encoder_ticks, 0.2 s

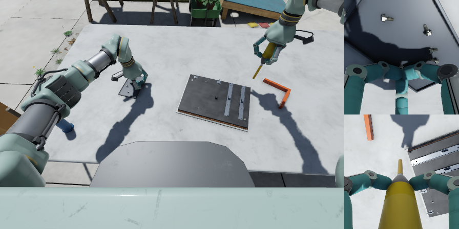R joints 101 36 -116 51 -102 99 48, 625 -393 933, -2 -1 -100, -38 92 0, 28, tips 0 -24 132, 18 10 132, -19 10 132. L joints 65 22 -66 58 -141 95 65, 637 167 764, 9 -15 -99, 46 88 -9, 0, tips 0 8 132, 6 -4 133, -6 -3 132. Torso joints 336. Base. Head 0 59. Camera 96 -1 1355, 52 0 -86, 0 -100 0
3198,2462,730,2624,890,3171,2596,28,0,-24,132,18,10,132,-19,10,132,2783,2295,1294,2711,440,3129,2790,0,0,8,132,6,-4,133,-6,-3,132,336,0,0,2048,2049,2714

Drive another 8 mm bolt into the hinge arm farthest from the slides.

3199,2462,729,2625,890,3172,2596,13,0,-3,118,-6,-7,109,5,-5,112,2782,2295,1294,2711,440,3129,2791,0,0,3,129,0,1,128,-1,-1,128,336,0,0,2048,2049,2714
